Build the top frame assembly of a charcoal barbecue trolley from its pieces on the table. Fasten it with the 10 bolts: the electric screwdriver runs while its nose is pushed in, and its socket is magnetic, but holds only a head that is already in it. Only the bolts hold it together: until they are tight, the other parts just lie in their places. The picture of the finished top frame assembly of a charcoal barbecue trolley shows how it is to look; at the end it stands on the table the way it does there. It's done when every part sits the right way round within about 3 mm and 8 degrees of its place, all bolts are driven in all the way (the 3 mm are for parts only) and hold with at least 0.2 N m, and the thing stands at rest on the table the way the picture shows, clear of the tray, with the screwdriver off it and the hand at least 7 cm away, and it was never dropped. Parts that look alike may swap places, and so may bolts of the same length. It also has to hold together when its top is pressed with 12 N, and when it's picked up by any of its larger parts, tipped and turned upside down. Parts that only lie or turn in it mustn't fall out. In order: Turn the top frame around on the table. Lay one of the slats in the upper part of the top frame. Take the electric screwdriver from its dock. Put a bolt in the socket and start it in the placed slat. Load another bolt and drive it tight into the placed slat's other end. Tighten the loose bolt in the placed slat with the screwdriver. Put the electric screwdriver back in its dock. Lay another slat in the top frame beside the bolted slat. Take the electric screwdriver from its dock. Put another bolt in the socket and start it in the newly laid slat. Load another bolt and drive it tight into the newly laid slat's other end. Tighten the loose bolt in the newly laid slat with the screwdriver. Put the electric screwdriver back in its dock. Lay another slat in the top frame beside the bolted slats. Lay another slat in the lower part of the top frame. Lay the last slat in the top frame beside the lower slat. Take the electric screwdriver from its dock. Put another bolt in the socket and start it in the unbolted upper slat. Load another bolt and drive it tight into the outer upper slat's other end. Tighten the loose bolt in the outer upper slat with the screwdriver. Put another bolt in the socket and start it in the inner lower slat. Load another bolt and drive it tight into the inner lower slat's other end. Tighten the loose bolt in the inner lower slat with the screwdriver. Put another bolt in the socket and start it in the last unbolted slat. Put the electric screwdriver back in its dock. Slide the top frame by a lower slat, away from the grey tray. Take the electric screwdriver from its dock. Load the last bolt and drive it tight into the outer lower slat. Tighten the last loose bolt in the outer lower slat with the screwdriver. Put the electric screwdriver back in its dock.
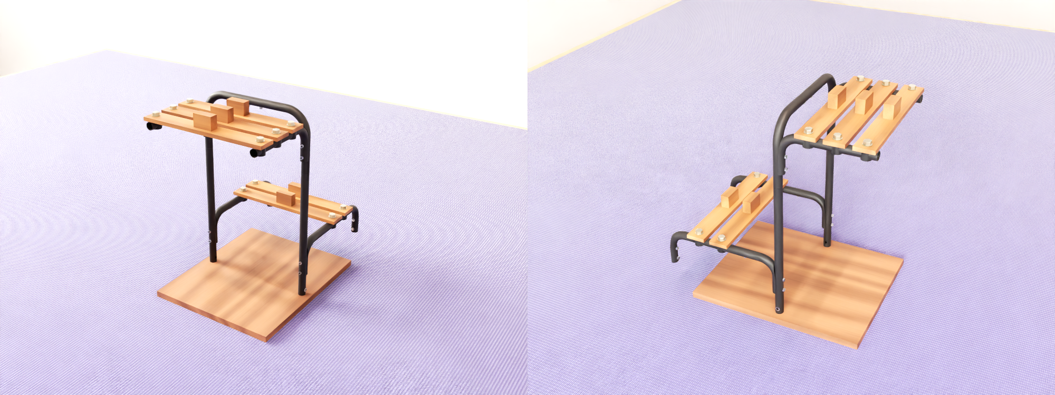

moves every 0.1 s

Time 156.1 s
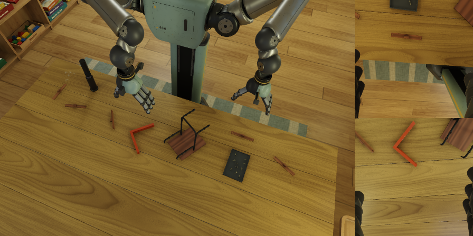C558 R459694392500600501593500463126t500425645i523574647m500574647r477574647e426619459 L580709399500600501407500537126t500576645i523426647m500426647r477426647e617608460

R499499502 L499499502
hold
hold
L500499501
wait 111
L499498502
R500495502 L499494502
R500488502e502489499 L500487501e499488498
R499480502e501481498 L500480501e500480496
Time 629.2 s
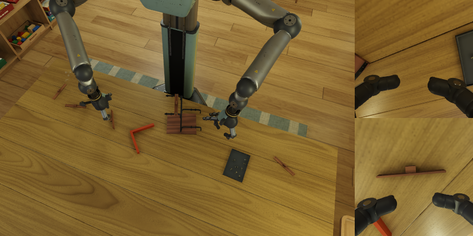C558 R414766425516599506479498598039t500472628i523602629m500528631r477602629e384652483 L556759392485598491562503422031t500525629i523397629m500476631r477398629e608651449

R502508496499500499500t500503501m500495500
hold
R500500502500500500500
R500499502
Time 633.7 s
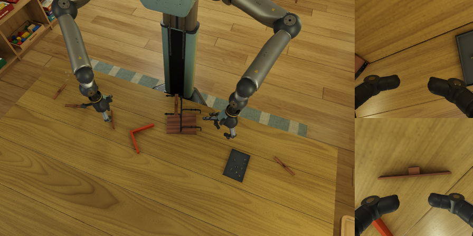C558 R414767424516599505479498598032t500474629i523602629m500524630r477602629e386654482 L556759392485598491562503422031t500525629i523397629m500476631r477398629e608651449

R496507501
R494514502
R491520501
R492523501
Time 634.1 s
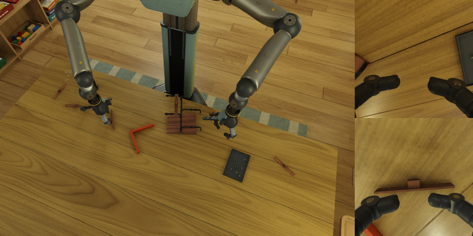C558 R411775424516599506479498598032t500474629i523602629m500524630r477602629e388658481 L556759392485598491562503422031t500525629i523397629m500476631r477398629e608651449

R495520501
R498517502
R500513501
R502509502
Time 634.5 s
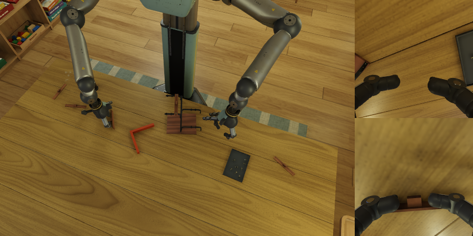C558 R411782424516598505479498598032t500474629i523602629m500524630r477602629e391664481 L556759392485598491562503422031t500525629i523397629m500476631r477398629e608651449

R504504502
R505501503
R506499503
R505499503
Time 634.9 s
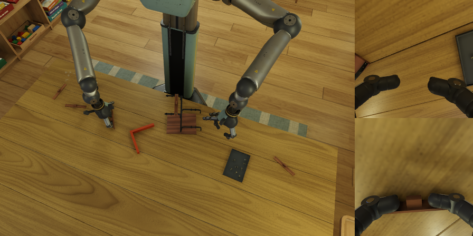C558 R413782425516599505479498598032t500474629i523602629m500524630r477602629e392665481 L556759392485598491562503422031t500525629i523397629m500476631r477398629e608651449

R505498503
R505498503
R506499503
R506499503
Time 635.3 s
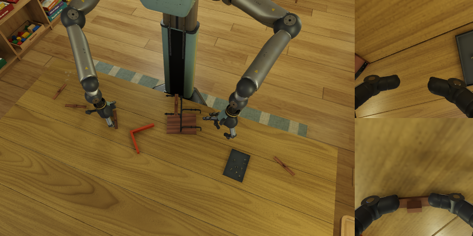C558 R416782426516599505479498598032t500474629i523602629m500524630r477602629e392664481 L556759392485598491562503422031t500525629i523397629m500476631r477398629e608651449

R506499503
R505499503
R504499503
R503499502
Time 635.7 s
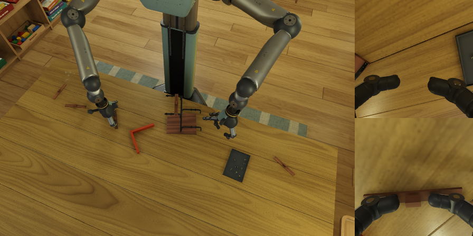C558 R418782426516599505479498598032t500474629i523602629m500524630r477602629e392664481 L556759392485598491562503422031t500525629i523397629m500476631r477398629e608651449

hold
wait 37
Rt500501500
R501500502t500500499m500497499r500499501
Rt500502498i500497502m500493497r500497503
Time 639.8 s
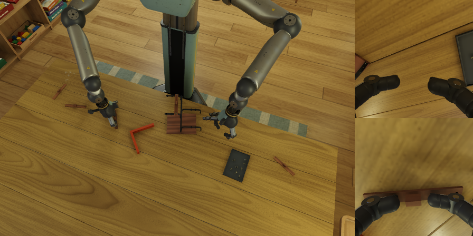C558 R418782426516599505479498598030t500475629i523602630m500523630r477602629e392664480 L556759392485598491562503422031t500525629i523397629m500476631r477398629e608651449

Rt500505498i500494505m500489496r500494505
Rt500504499i500494505m500493498r500494505
R501499502t500500501i500503497m500504503r500503498
hold
